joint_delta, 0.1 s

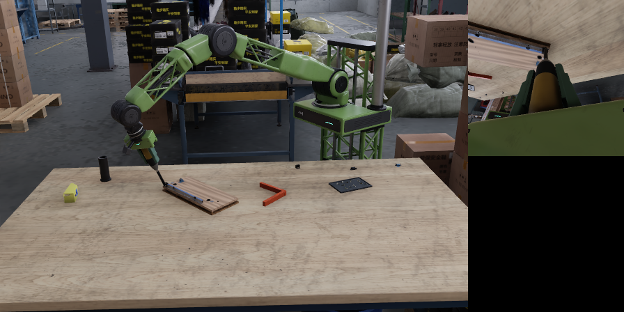R joints -3 63 61 -4 78 143, 1011 35 146, -38 -9 -92, 63 -76 -18, 34. Torso joints 700. Base. Camera 1624 1703 845, -47 -80 -37, -85 52 -3

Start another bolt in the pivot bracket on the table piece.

R498508479496525501489 B500500500
